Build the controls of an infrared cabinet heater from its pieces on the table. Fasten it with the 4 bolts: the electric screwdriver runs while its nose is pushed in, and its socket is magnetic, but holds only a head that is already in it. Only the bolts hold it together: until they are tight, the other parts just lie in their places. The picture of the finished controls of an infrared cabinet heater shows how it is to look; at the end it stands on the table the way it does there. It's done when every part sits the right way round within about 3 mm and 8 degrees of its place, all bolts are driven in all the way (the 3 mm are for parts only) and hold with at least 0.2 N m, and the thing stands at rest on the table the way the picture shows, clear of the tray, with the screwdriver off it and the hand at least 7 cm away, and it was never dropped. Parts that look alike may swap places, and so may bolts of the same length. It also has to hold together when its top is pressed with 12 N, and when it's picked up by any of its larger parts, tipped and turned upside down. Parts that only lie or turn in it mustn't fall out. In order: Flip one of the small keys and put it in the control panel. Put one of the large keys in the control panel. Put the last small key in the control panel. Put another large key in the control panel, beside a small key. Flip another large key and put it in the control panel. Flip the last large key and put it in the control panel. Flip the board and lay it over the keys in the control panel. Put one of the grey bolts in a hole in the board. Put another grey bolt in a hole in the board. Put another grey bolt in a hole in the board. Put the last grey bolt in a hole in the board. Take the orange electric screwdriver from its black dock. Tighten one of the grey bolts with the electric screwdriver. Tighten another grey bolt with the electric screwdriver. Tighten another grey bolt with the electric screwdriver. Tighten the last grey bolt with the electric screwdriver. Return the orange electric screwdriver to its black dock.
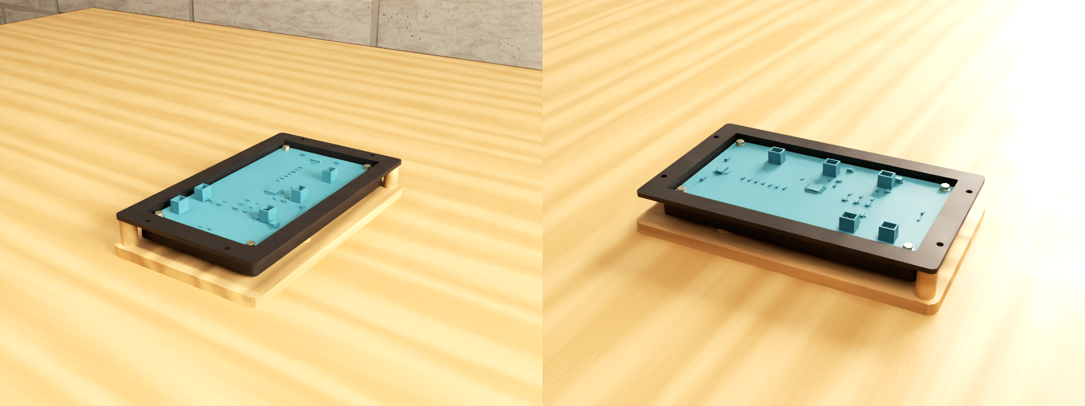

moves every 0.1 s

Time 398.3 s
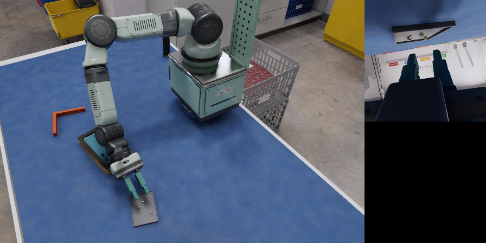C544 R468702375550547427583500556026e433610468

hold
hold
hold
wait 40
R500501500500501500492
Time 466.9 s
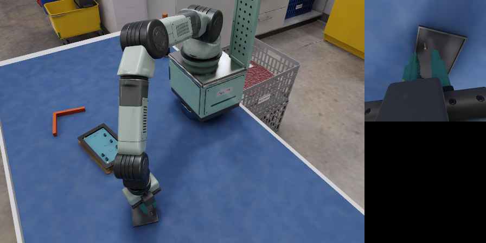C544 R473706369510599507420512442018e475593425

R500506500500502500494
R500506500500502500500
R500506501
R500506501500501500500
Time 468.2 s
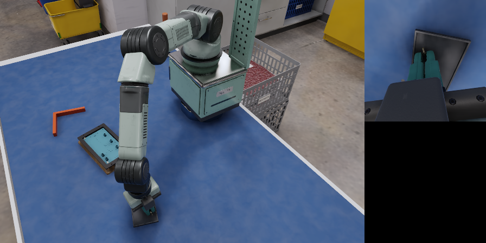C544 R473711369510599507418512445007e475597424

R500500500500500500497
hold
hold
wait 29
R500498500
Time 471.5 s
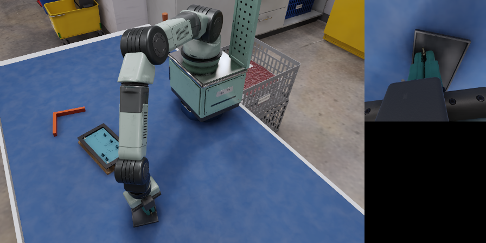C544 R473711369510599507418512445006e475597424

R499491501
R497485505501501501500
R491484515505502503500
R484485525508503505500
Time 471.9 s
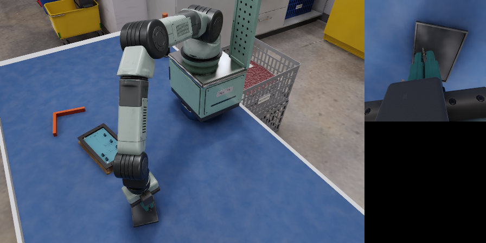C544 R471706372508599510417512446006e475592425

R478484535511505507500
R475482541513506509500
R473482546515506510500
R471484549516506510500
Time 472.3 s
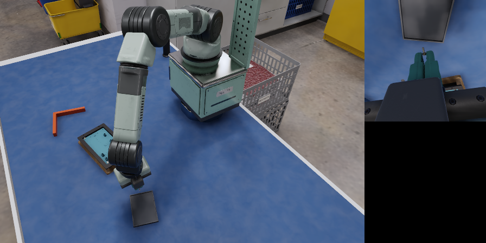C544 R461699388498596526412510455006e477584428

R469488550516506510500
R469491550516505509500
R470493549516505508500
R469494551516505508500
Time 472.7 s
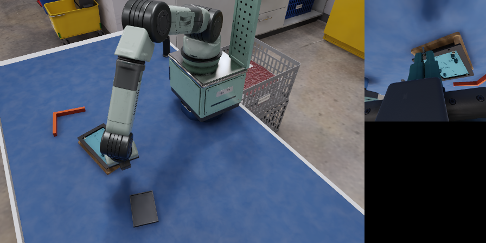C544 R450695406489589545408508463006e477581429

R470495550516505508500
R470496550516505508500
R470498550516505507500
R471500549516505506500
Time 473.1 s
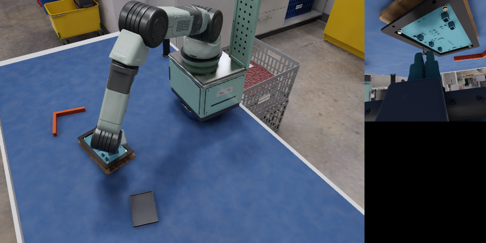C544 R435693430484573567404504472006e474584429

R472503546516504506500
R473505544516504506500
R475507541514504505500
R478507537512503504500
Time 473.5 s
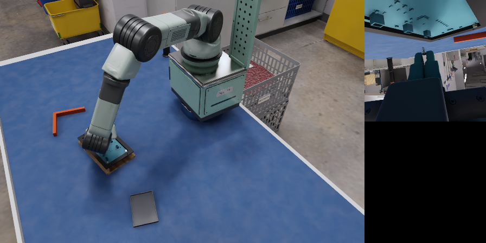C544 R424695448484556581402502479006e469594428

R482508530510502503500
R487508521507502502500
R493509511
R497509505
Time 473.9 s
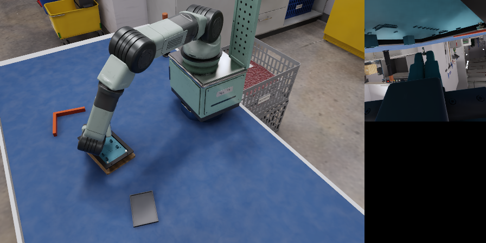C544 R418698457485546587402501482006e465602429

R500506500
hold
hold
hold
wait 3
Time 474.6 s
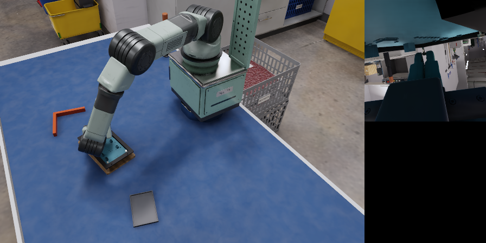C544 R418700457484546587402501482006e465604429

R500500500501500500500
hold
hold
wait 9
R500501500
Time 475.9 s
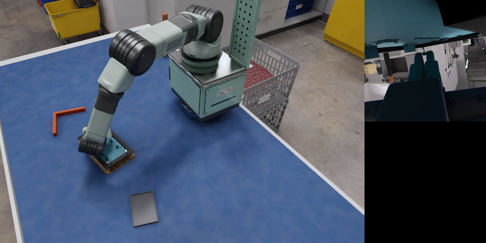C544 R418700457484546588402501482006e465604429

R501502500
R501503501
hold
R500502501
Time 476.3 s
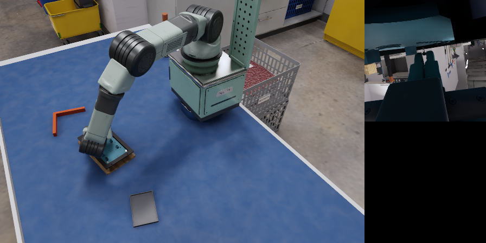C544 R418701458484546588402501482006e465605428

R500502500
R500503500
hold
R500502500
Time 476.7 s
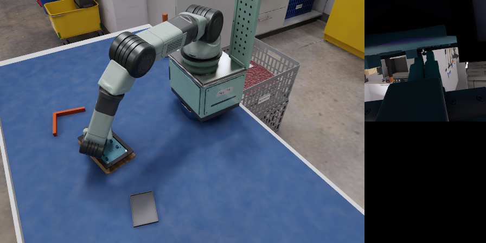C544 R419702458484546588402501482006e465606428

hold
R500501499
hold
hold
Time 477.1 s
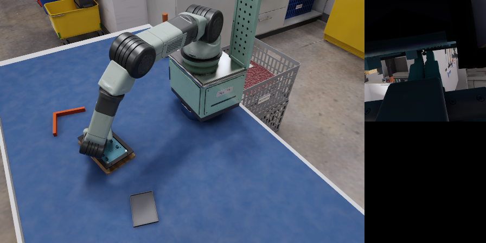C544 R418702458484545588402501482006e465606428

hold
hold
hold
hold
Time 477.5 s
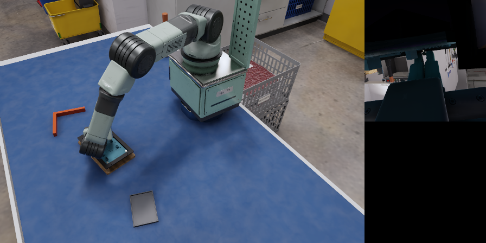C544 R418702458484545588402501482006e465606428

hold
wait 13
R500501500499500500504
hold
hold
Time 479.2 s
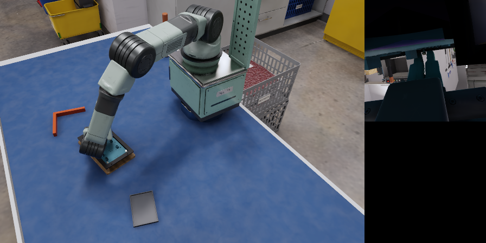C544 R418702458484546588402501482009e465606428

R501501500
R501500500
R501498500
R501495501
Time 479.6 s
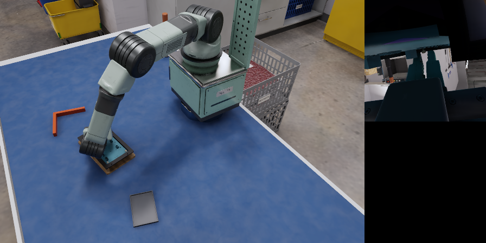C544 R418702457484546587402501482010e465605428

R500492501
R500491500
R500491500
R500493500500500500516
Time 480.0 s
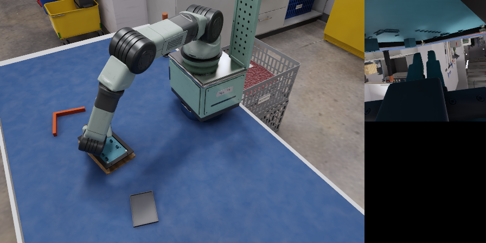C544 R419698458484546587402501482010e465602429

R500496500
R500498500
hold
hold
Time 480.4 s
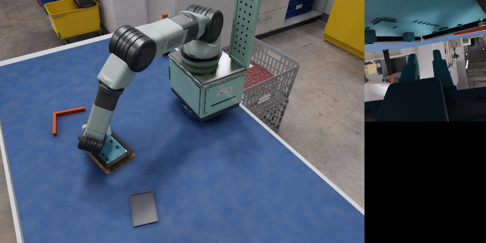C544 R419697458484546587402501482026e466601429

hold
hold
hold
hold
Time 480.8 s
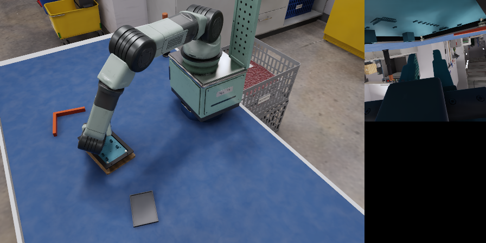C544 R419697458484546587402501482026e466601429

hold
hold
hold
hold
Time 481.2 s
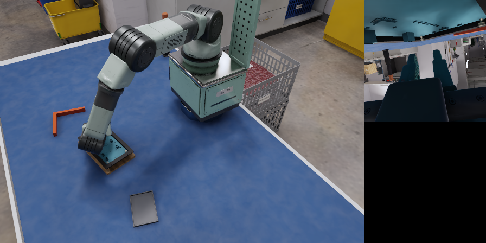C544 R419697458484546587402501482026e466601429

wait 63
R500499500
R501494502
R501488505499501500500
R501486514497503500500
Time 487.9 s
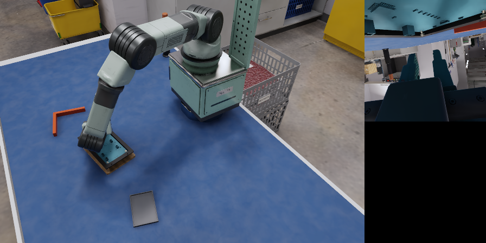C544 R419694459485546587402501482026e466598429

R501489525495505500500
R502489535493508500500e492473516
R503488542492510500500
R504486547491511500500
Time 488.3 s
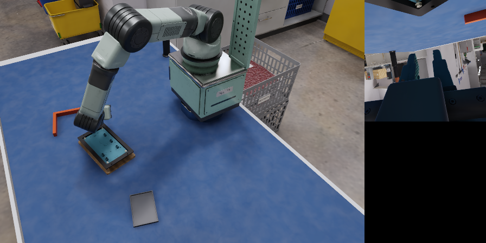C544 R419690470492553584400500491026e463587436

R505486550490511500500
R506486550490511501500
R507485551490511501534
R508485549490511501500
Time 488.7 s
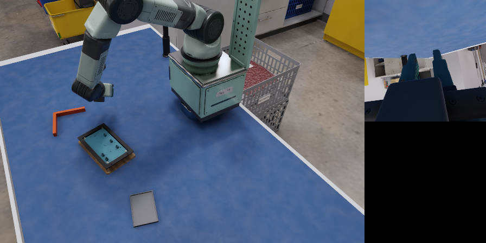C544 R422685490504564576400499507026e457573450

R509484550490511502500
R511485549490511502500
R512486547491511503500
R514486548491511503500
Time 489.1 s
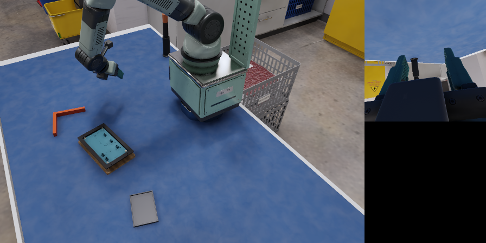C544 R426678514515576563403498525060e455561467

R516486547491511504500
R517485546491511504500
R518483545491511504500
R518482545491511504500
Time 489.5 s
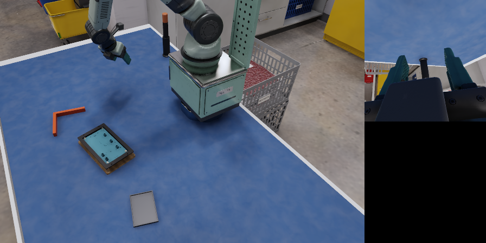C544 R433671533519585549408497540060e457550486

R519482547491511505500
R518483545491511505500
R518483545492511504500
R519484545492511504500
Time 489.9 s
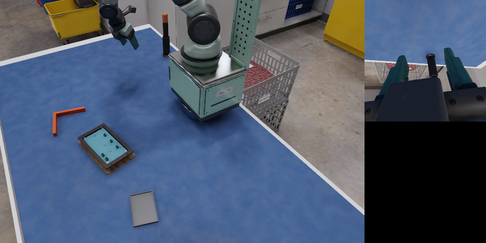C544 R441664552520592534416498555060e465542506

R520486545492510505500
R522486546492510505500
R524485547493510505500
R525486545493510506500
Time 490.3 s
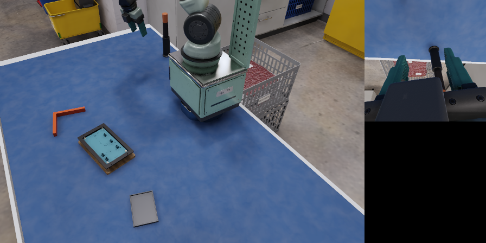C544 R449659569518596522424499565060e475538522

R526486542494510506500
R529486542494510506500
R530486541494509506500
R531485541495509506500
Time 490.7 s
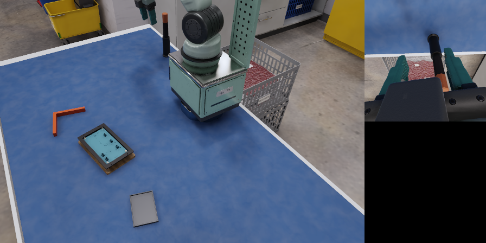C544 R461652589511599509436500577060e485537534

R530486539495509506500
R527487535496508506500
R524489531496507505500
R519492525497506504500
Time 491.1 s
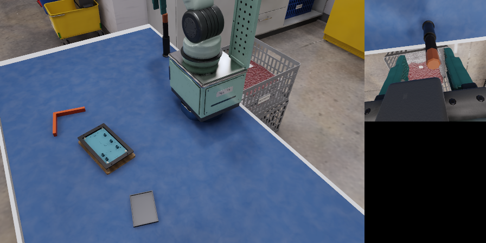C544 R472647604503600502445500584060e493538542

R515497519498505503500
R508504509
R503509504
R500509501500500500500
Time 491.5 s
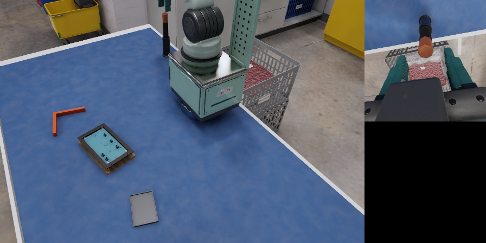C544 R477648609500600500449500586060e494540546

R500504500
hold
hold
hold
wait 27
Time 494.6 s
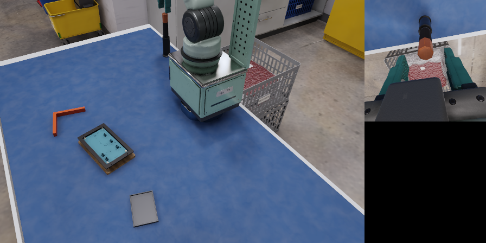C544 R477649609500600500449500586060e494540547

R500501500500502500500
R500503500500506500500
R500506500500512500500
R500509500500517500500
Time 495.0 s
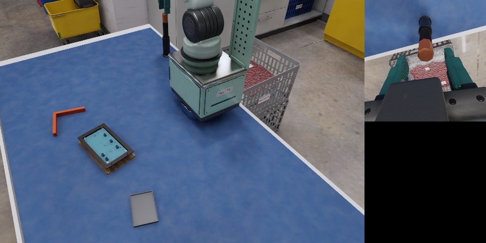C544 R476650609500600500460500591060e493541547

R501512500500521500500
R501514499500523501500
R501518500500522501500
R500526500500514500500
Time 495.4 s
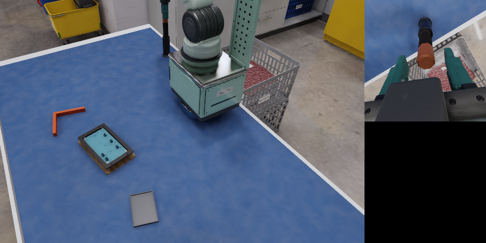C544 R477657609500600500489500599060e490543549

R499531500
R500528500500501500500
R501523500
R501517500
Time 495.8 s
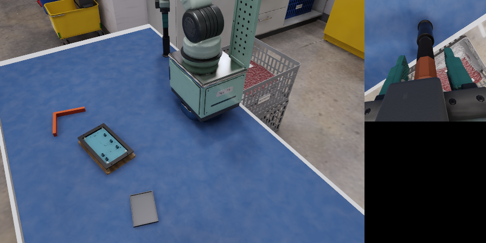C544 R477668609500600500492500600060e487548555

R500513500500500500460
R500506500500500500460
R500502500500500500460
R500500500500500500460
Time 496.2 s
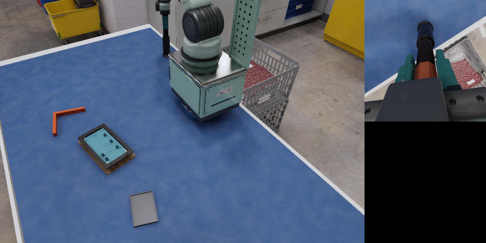C544 R477671609500600500492500600028e486550557

R500500500500500500465
hold
hold
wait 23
R500495500
